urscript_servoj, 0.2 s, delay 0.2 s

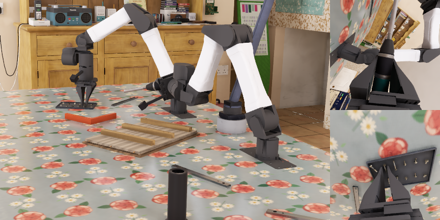R joints -37 27 95 59 91 81, 381 -489 18, -1 0 -100, 88 -47 -1, 12. L joints 71 28 131 -71 59 -70, 180 -218 127, -21 -98 3, 33 -4 94, 35. Camera 938 1542 473, -40 -89 -22, -92 40 2
servoj([-0.6460, 0.4661, 1.6594, 1.0223, 1.5803, 1.4172]) # right
rq_move(213) # right
servoj([1.2460, 0.4802, 2.2855, -1.2339, 1.0338, -1.2147]) # left
rq_move(137) # left

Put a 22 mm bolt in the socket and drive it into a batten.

servoj([-0.6443, 0.4690, 1.6681, 1.0112, 1.5802, 1.4172]) # right
rq_move(172) # left
